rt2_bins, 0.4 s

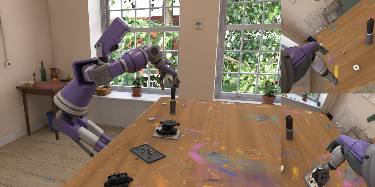R 561 -287 1004, 0 0 -100, 97 26 0, 51, tips 15 14 124, 24 79 126, 6 80 125, -10 40 66. L 561 291 1004, 0 0 -100, -97 26 0, 96, tips 15 11 123, 24 -102 125, 6 -104 125, -10 -40 65. Base. Camera 518 -1535 1256, -9 97 -22, 100 9 -1

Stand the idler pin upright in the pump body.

0 128 128 128 128 128 128 121 128 128 128 128 128 128 128 128 128 128 128 128 128 128 128 128 128 128 0 128 128 128 128 128 128 128 128 128 128 128 128 133 182 134
